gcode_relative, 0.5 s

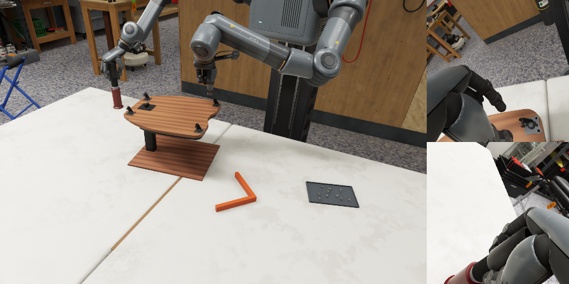R 469 -616 912, 5 -3 -100, 91 -41 6, 20, tips 16 26 123, 25 64 125, 6 61 124, -14 43 57. L 453 -60 1000, -4 0 -100, 72 70 -2, 14, tips 17 -26 123, 25 -68 125, 6 -44 74, -13 -40 67. Base. Camera 1202 561 1406, -66 -53 -54, -63 77 2

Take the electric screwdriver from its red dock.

T1 G91 G1 X0.0 Y0.0 Z0.0 A0.0 B0.0 C0.0 S4.9
T1 M100 (middle) 0.0 0.0 1.1
T2 G91 G1 X0.0 Y0.0 Z0.0 A0.0 B0.0 C0.0 S49.8
T2 M100 (thumb) 0.2 29.7 1.1
T2 M100 (index) 2.7 -30.8 1.6
